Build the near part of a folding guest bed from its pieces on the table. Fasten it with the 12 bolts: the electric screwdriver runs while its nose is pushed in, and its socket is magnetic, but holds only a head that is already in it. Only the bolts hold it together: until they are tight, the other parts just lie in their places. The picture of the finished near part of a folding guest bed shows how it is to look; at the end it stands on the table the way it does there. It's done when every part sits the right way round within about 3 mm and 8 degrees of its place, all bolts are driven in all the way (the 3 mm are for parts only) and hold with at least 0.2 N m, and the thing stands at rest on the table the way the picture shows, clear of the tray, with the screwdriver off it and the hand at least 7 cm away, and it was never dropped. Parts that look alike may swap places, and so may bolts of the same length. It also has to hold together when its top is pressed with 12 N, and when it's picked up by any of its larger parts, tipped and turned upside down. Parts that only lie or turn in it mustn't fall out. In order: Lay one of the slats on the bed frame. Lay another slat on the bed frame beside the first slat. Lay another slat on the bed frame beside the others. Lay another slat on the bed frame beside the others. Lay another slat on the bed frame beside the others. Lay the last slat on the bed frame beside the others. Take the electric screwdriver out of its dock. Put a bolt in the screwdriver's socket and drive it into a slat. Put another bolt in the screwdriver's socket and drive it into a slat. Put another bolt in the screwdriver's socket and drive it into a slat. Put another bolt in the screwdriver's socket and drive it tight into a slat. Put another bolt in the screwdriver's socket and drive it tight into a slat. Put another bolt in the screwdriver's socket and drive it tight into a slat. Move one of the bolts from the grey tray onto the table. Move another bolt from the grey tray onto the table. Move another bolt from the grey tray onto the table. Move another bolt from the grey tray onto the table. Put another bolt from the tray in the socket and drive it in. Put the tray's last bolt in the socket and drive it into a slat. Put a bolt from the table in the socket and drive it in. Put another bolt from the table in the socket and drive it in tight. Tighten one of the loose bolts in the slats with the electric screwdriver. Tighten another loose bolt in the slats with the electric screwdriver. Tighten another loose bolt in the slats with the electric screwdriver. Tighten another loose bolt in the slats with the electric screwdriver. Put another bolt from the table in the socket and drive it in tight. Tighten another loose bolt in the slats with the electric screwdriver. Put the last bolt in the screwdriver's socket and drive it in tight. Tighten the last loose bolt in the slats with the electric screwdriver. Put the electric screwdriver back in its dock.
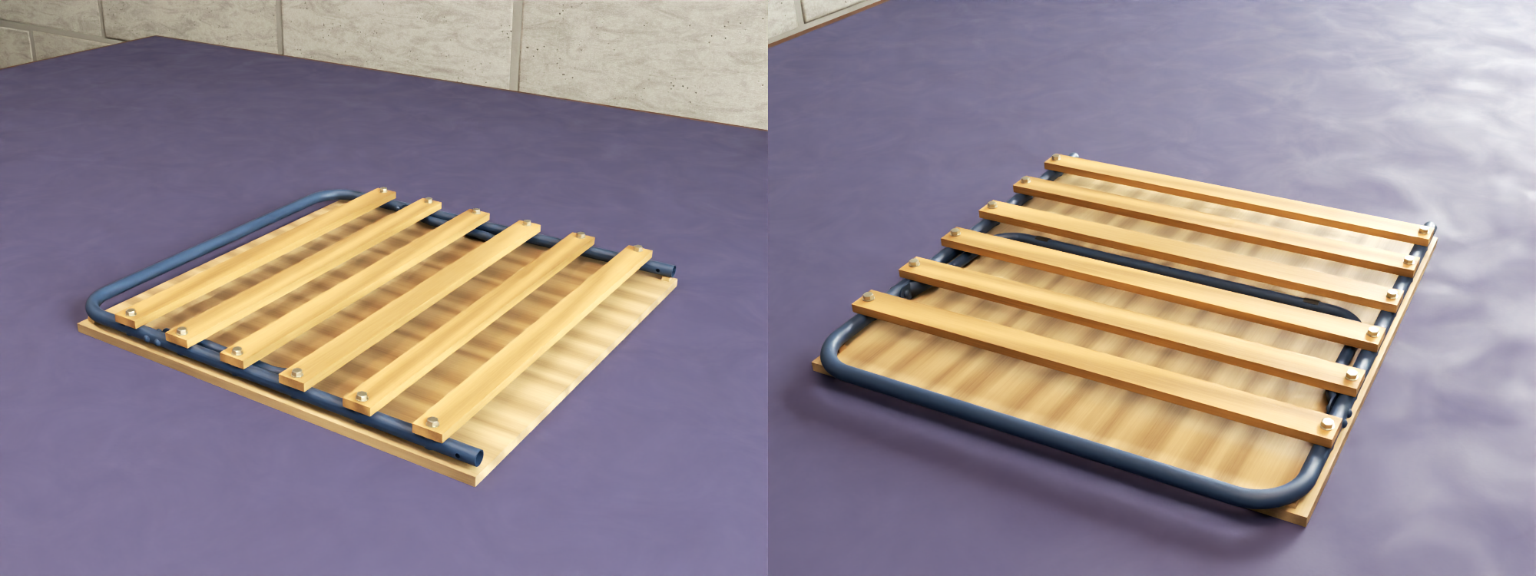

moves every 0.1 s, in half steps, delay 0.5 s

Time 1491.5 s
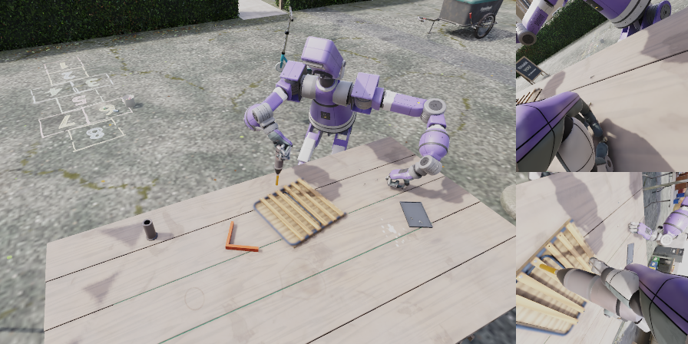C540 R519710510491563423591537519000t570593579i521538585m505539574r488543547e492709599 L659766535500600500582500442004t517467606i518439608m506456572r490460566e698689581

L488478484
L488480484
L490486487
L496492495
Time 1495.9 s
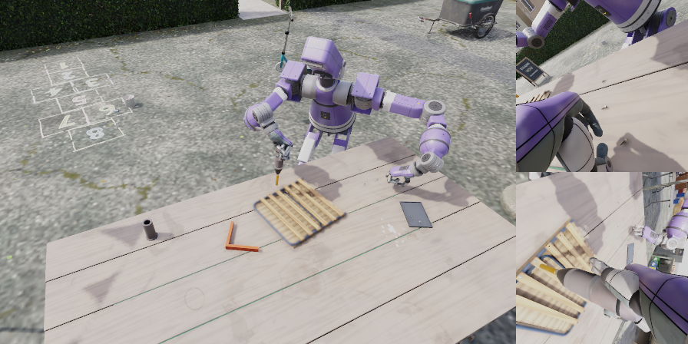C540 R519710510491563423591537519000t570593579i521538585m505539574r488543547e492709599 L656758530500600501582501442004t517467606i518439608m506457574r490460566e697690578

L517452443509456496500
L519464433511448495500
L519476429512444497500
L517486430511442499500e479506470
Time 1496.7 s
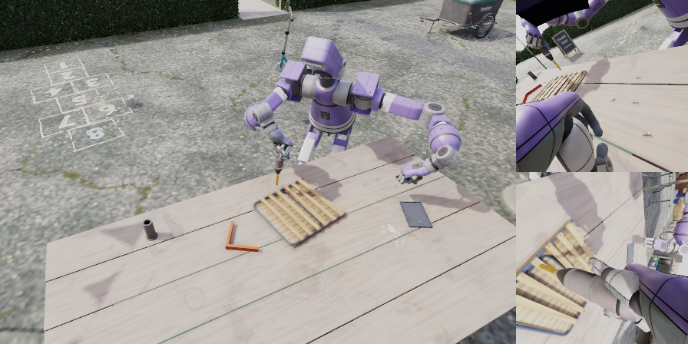C540 R519710510491563423591537519000t570593579i521538585m505539574r488543547e492709599 L661743514501599511599501484004t517467606i518439608m506457574r490460566e693691573

L509522436510442502500e480506476
L508530438509442505500
L506540444507446506500
L503550450506452504500
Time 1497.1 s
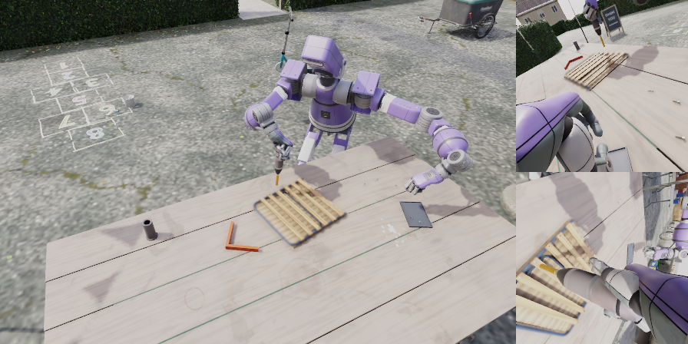C540 R519710510491563423591537519000t570593579i521538585m505539574r488543547e492709600 L664743499494598519596501527004t517467606i518439608m506457574r490460566e688694566

L502554462504464503500
L501550473501474502500
L500530487500486500500
hold
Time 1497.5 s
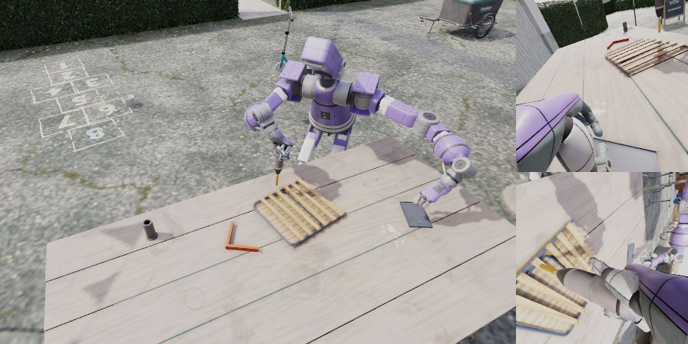C540 R518710510490563423591537519000t570593579i521538585m505539574r488543547e492709599 L664749486482596522577501564004t517467606i518439608m506457574r490460566e683696561

L500502500
hold
hold
hold
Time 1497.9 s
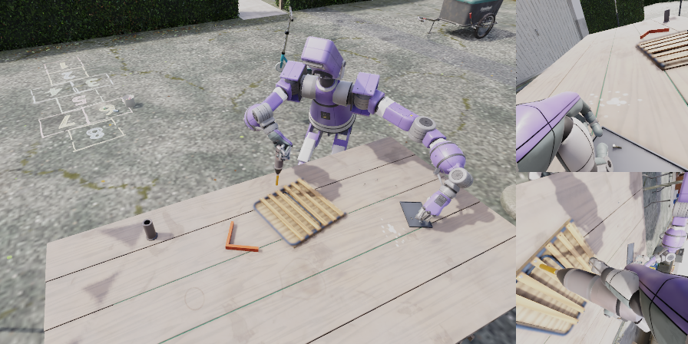C540 R519710510491563423591537519000t570593579i521538585m505539574r488543547e492709599 L664758480476595520563500578004t517467606i518439608m506457574r490460566e680700559

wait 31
L495504504
L490510507501498502500
L485516511
L484518512
L487518510498498501500
L493518508
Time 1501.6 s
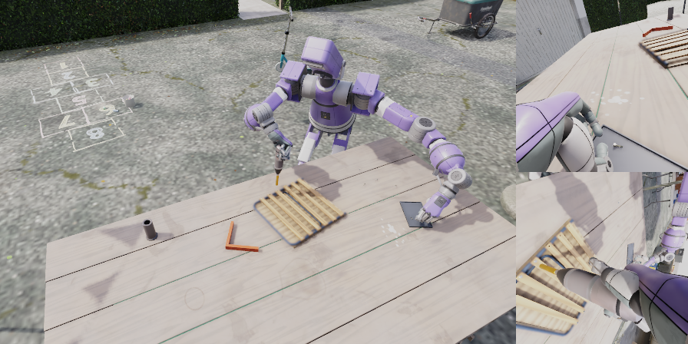C540 R519710510491563423591537519000t570593579i521538585m505539574r488543547e492709599 L664758480476595519563500578004t517467606i518439608m506457574r490460566e681700559

L495516504
L498512501
L500508500
hold
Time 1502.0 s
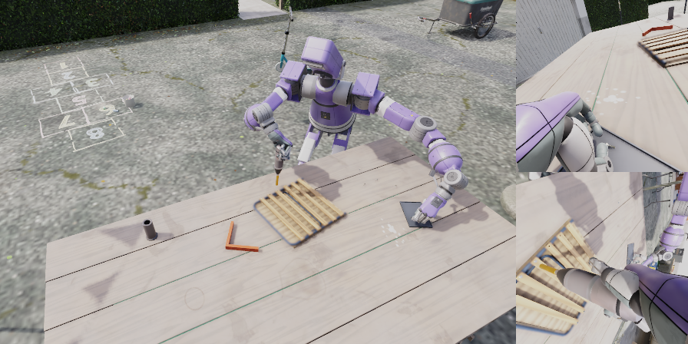C540 R519710510491563423591537519000t570593579i521538585m505539574r488543547e492709599 L661762483475595520562500579004t517467606i518439608m506457574r490460566e683701562

hold
hold
hold
hold
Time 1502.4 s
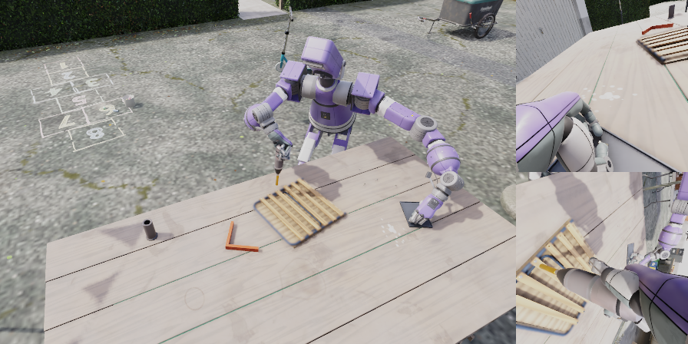C540 R519710510491563423591537519000t570593579i521538585m505539574r488543547e492709599 L660765483475595519561501579004t517467606i518439608m506457574r490460566e684702562

hold
L500502500
hold
L500502500
L500502500
L500504500
hold
L500502500
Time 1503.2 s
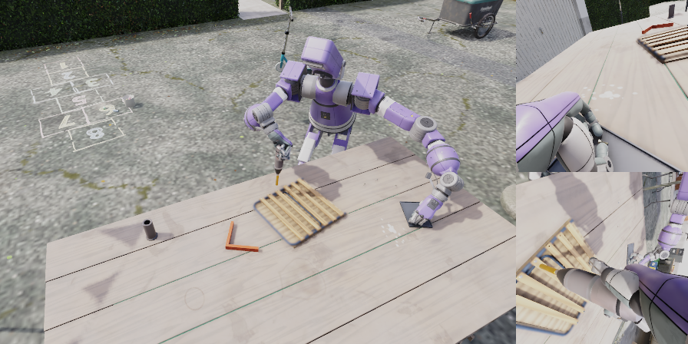C540 R519710510491563423591537519000t570593579i521538585m505539574r488543547e492709599 L660765483475595519561501579004t517467606i518439608m506457574r490460566e683702562

L501502502
L501504502
L500500500
Lt500501501
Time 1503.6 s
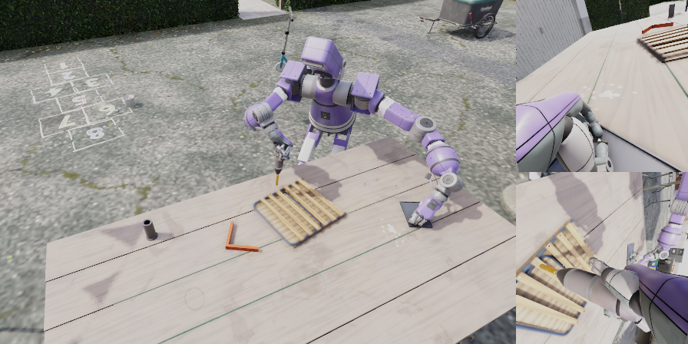C540 R519710510491563423591537519000t570593579i521538585m505539574r488543547e492709599 L660766483475595519561501579004t517467606i518439608m506457574r490460566e683702562

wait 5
L501502502
L501504502t500499500i500502500
hold
L498504501t500497498i500504498m500500498r500500498
Lt501495498i501504498m500500497r500500497
L500504500m500500497r500500497
Lm500500497r500500497
Lt500499500i500501500m500500497r500500497
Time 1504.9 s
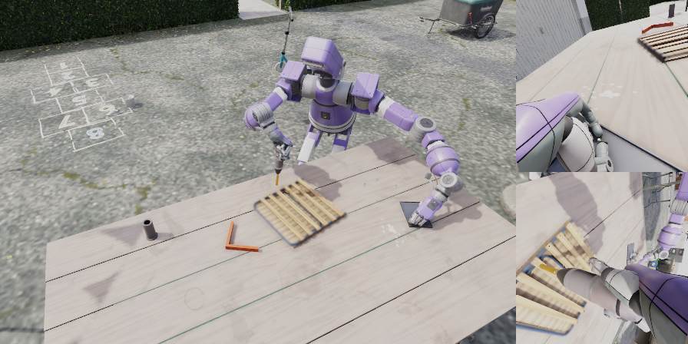C540 R519710510491563423591537519000t570593579i521538585m505539574r488543547e492709599 L660766483475595519561501579003t517466606i518440608m506457574r490460566e683702562

Lt500499500i500502500m500500497r500500497
Lm500500497r500500497
Lt500498500i500502500m500500497r500499497
Lm500500497r500499497
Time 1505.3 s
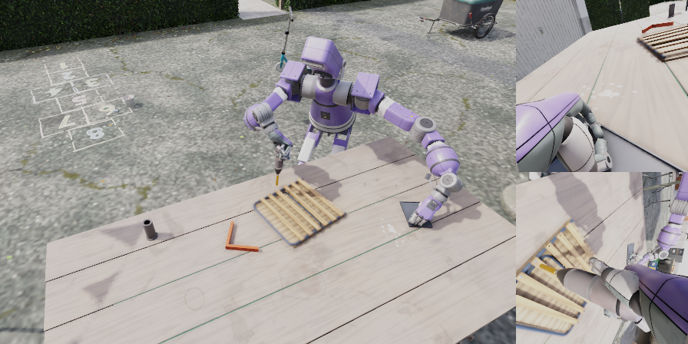C540 R519710510491563423591537519000t570593579i521538585m505539574r488543547e492709599 L660766483475595519561501579000t518462604i519443606m506457570r490460563e683702562

Lt500498500i500502500m500500497
Lm500499498r500499498
hold
Lt499498500i500502500m500499499r500498499
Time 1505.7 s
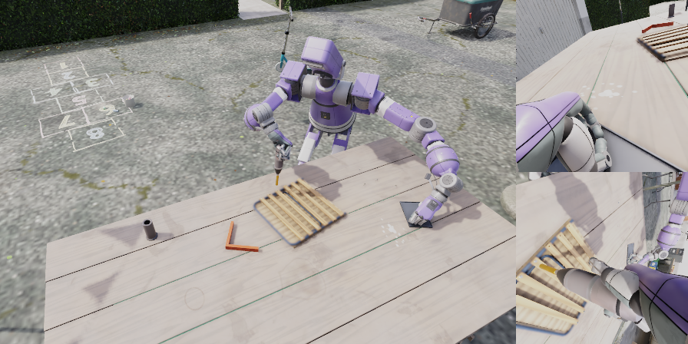C540 R519710510491563423591537519000t570593579i521538585m505539574r488543547e492709599 L660766483475595519561501579000t518461604i519445606m506457566r490459559e683702562

hold
Lt500497499
Li500503499
hold
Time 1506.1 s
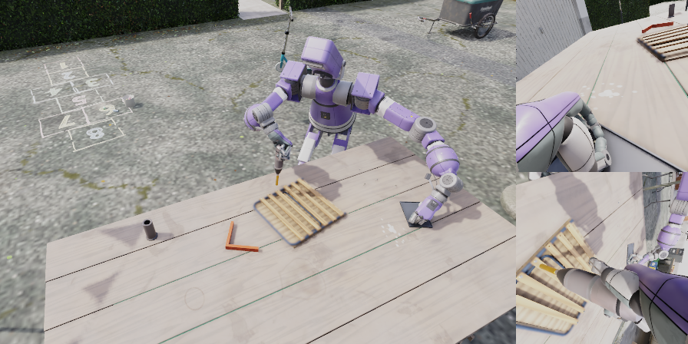C540 R519710510491563423591537519000t570593579i521538585m505539574r488543547e492709599 L660766483475595519561501579000t518460604i519446606m506456563r490458556e683702562

L500500500t500498499i500502499
L500496500m500500501r500501501
L500490500t500499500m500500502r500501502
L500482500i500501500
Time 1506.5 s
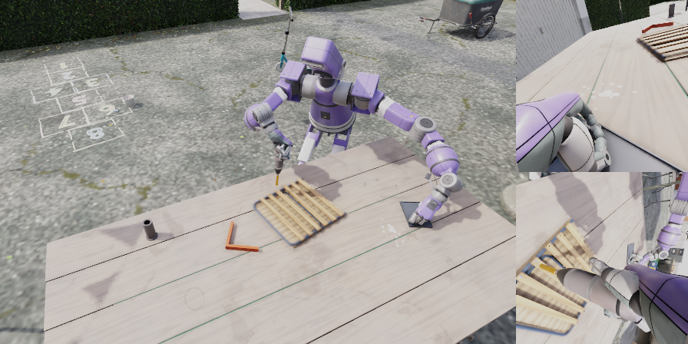C540 R519710510491563423591537519000t570593579i521538585m505539574r488543547e492709599 L660766483475595519561501579000t518459605i519446607m506455563r490456555e683702562

L500474500m500500502r500501502
L500464500m500501502
L500466500m500501502r500501502
L503480501m500500502
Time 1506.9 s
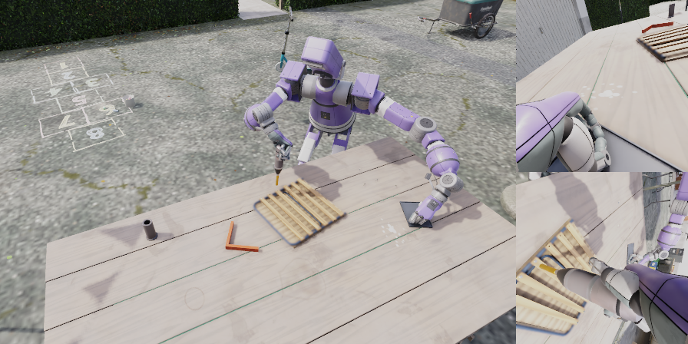C540 R519710510491563423591537519000t570593579i521538585m505539574r488543547e492709599 L660765483475595519561501579000t518460605i519446607m506455563r490457556e683702562

hold
L500500500
Lm500500501
Lr500500501
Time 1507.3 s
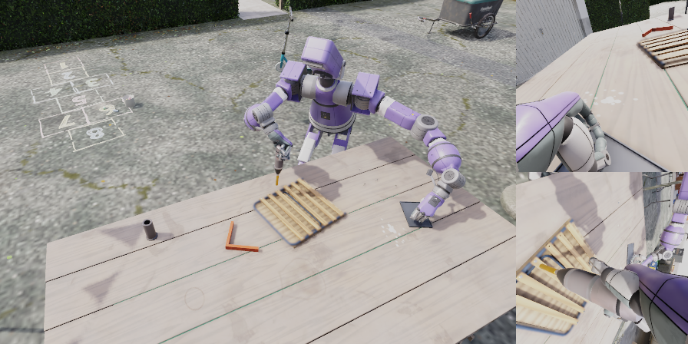C540 R519710510491563423591537519000t570593579i521538585m505539574r488543547e492709599 L660759483475595519561501579000t518459605i519446607m506456566r490458559e685699563

hold
hold
hold
hold
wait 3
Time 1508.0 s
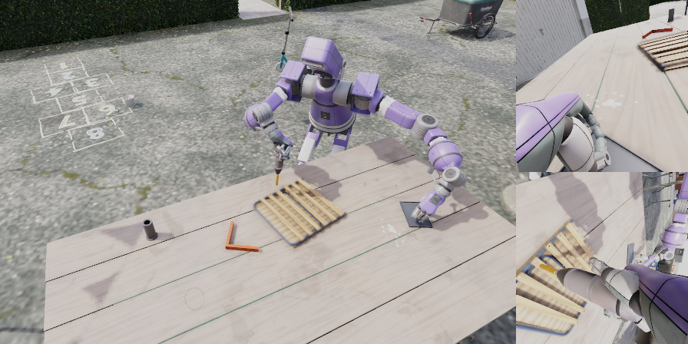C540 R519710510491563423591537519000t570593579i521538585m505539574r488543547e492709599 L660758483475595519561501579000t518459605i519446607m506456567r490459560e685699563

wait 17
R504494503 L498494501
R514478507501500497500 L492478506494504492500
R531462510501500493500 L484460512485510483500
R552456517501498488500 L475450521477516475500
R569462520501498488500i500498494 L467452524470520470500
R584474518500498487500 L461460530464522466500
R595486514499498485500 L457466531459526464500
R597498514499498485500 L456476534458528467500
R597506514500498487500e516514492 L456484534455530470500
